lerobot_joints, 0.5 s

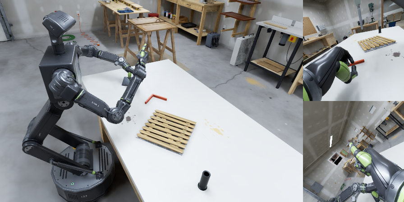R joints 49 13 -36 97 95 -35 48, 486 106 417, -37 92 12, 92 35 15, 0, tips 66 94 79, 22 35 64, 5 32 58, -12 29 53, -27 35 68. L joints 37 63 -53 100 121 -30 -36, 480 188 115, 4 -57 -82, -75 52 -40, 0, tips 17 -36 106, 18 -58 108, 6 -44 74, -10 -41 66, -21 -40 59. Torso joints 397. Base. Camera 262 -1163 942, 21 78 -59, 97 -23 4
{"right_j1.pos": 49.0, "right_j2.pos": 13.5, "right_j3.pos": -36.3, "right_j4.pos": 96.9, "right_j5.pos": 95.0, "right_j6.pos": -34.8, "right_j7.pos": 47.8, "right_grip.pos": 0, "right_thumb_x.pos": 66.1, "right_thumb_y.pos": 94.4, "right_thumb_z.pos": 79.4, "right_index_x.pos": 21.7, "right_index_y.pos": 35.0, "right_index_z.pos": 64.2, "right_middle_x.pos": 5.5, "right_middle_y.pos": 31.6, "right_middle_z.pos": 57.9, "right_ring_x.pos": -11.8, "right_ring_y.pos": 28.7, "right_ring_z.pos": 53.1, "right_little_x.pos": -26.9, "right_little_y.pos": 35.1, "right_little_z.pos": 67.5, "left_j1.pos": 36.9, "left_j2.pos": 63.3, "left_j3.pos": -52.7, "left_j4.pos": 100.2, "left_j5.pos": 121.2, "left_j6.pos": -30.1, "left_j7.pos": -35.7, "left_grip.pos": 0, "left_thumb_x.pos": 17.4, "left_thumb_y.pos": -36.0, "left_thumb_z.pos": 106.3, "left_index_x.pos": 18.4, "left_index_y.pos": -57.9, "left_index_z.pos": 107.6, "left_middle_x.pos": 6.3, "left_middle_y.pos": -43.7, "left_middle_z.pos": 73.7, "left_ring_x.pos": -10.1, "left_ring_y.pos": -40.5, "left_ring_z.pos": 65.8, "left_little_x.pos": -21.0, "left_little_y.pos": -39.5, "left_little_z.pos": 59.2, "t1.pos": 396.5, "forward.pos": 0.0, "left.pos": 0.0, "turn_left.pos": 0.0}

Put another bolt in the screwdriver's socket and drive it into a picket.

{"right_j1.pos": 50.6, "right_j2.pos": 14.9, "right_j3.pos": -38.3, "right_j4.pos": 98.3, "right_j5.pos": 91.1, "right_j6.pos": -32.0, "right_j7.pos": 53.2, "right_grip.pos": 0, "right_thumb_x.pos": 64.7, "right_thumb_y.pos": 95.2, "right_thumb_z.pos": 79.4, "right_index_x.pos": 21.9, "right_index_y.pos": 37.3, "right_index_z.pos": 60.5, "right_middle_x.pos": 5.4, "right_middle_y.pos": 35.7, "right_middle_z.pos": 56.1, "right_ring_x.pos": -11.7, "right_ring_y.pos": 31.3, "right_ring_z.pos": 50.5, "right_little_x.pos": -27.1, "right_little_y.pos": 35.7, "right_little_z.pos": 65.1, "left_j1.pos": 40.5, "left_j2.pos": 64.2, "left_j3.pos": -53.2, "left_j4.pos": 92.9, "left_j5.pos": 121.9, "left_j6.pos": -47.5, "left_j7.pos": -55.0, "left_grip.pos": 0, "left_thumb_x.pos": 17.5, "left_thumb_y.pos": -36.1, "left_thumb_z.pos": 106.3, "left_index_x.pos": 18.1, "left_index_y.pos": -57.7, "left_index_z.pos": 107.6, "left_middle_x.pos": 6.1, "left_middle_y.pos": -43.9, "left_middle_z.pos": 73.3, "left_ring_x.pos": -10.1, "left_ring_y.pos": -40.6, "left_ring_z.pos": 66.0, "left_little_x.pos": -20.8, "left_little_y.pos": -39.5, "left_little_z.pos": 59.1, "t1.pos": 397.1, "forward.pos": 0.0, "left.pos": 0.0, "turn_left.pos": 0.0}
